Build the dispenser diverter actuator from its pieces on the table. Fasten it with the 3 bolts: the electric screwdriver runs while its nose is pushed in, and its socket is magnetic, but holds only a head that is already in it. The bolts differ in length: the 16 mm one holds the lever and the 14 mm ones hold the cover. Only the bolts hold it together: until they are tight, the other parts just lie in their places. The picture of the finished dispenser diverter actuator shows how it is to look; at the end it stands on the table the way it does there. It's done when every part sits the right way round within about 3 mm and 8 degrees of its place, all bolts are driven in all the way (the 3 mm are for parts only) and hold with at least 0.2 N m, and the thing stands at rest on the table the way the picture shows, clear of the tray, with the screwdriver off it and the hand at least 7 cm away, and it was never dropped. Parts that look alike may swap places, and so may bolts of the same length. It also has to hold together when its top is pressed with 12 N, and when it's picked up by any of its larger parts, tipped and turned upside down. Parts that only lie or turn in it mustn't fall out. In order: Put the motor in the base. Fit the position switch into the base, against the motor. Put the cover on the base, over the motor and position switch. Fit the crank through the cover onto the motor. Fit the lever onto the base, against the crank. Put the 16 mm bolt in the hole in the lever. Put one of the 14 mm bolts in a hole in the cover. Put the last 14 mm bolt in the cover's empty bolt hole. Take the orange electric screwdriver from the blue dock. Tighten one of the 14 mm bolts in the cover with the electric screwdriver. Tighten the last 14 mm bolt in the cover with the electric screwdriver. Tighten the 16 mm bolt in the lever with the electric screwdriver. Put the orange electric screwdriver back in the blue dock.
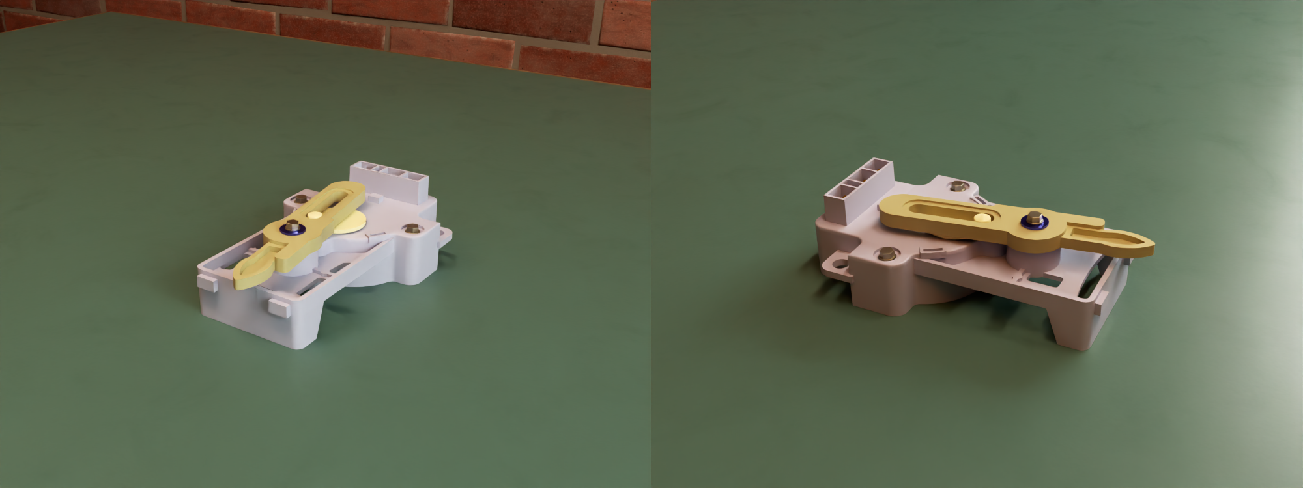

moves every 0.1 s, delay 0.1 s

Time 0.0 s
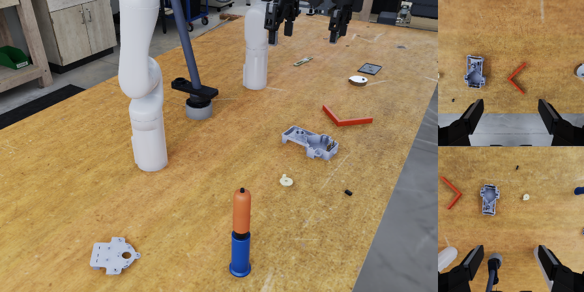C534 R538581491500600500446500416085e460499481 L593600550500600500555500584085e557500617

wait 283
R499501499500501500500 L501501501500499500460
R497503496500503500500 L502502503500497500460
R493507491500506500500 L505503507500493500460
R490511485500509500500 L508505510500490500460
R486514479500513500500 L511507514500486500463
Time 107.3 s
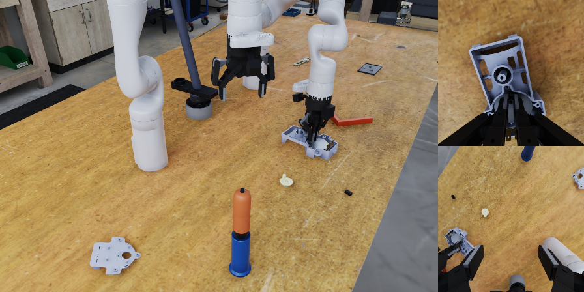C534 R512605456500600500402500479085e445498486 L573665507500600500582500558013e587534564

L497501499
hold
L501501498
L501500497
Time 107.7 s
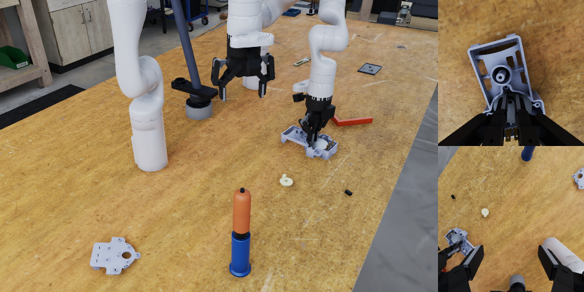C534 R512605456500600500402500479085e445498486 L572666507500600500582500557011e588534564

L502500497500500499500
L502500498
L502500498
hold
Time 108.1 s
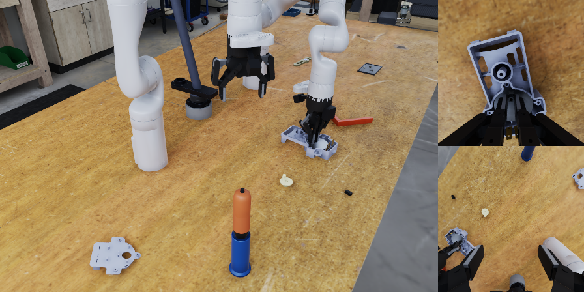C534 R512605456500600500402500479085e445498486 L573666505500600500582500557011e587535564

hold
hold
L500500499500500500489
hold
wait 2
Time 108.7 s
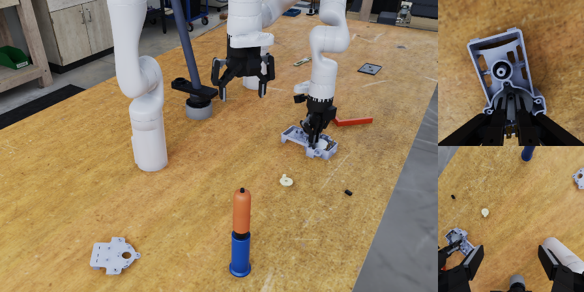C534 R512605456500600500402500479085e445498486 L573666505500600500582500557007e588535563

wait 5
L500499500
hold
hold
L499500500
L499500501
hold
hold
L499500500
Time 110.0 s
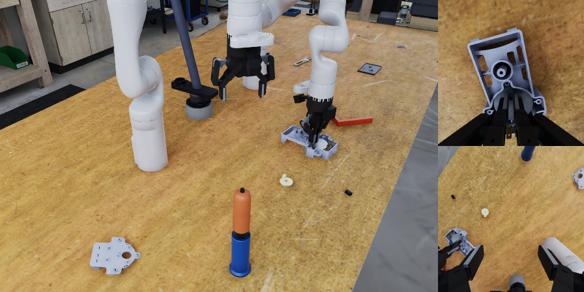C534 R512605456500600500402500479085e445498486 L573666505500600500582500557007e587535563

hold
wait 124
R500500500500500500460 L500500500500500500514
R503502500500502500460 L500500500500500500503
R508504500500503500460
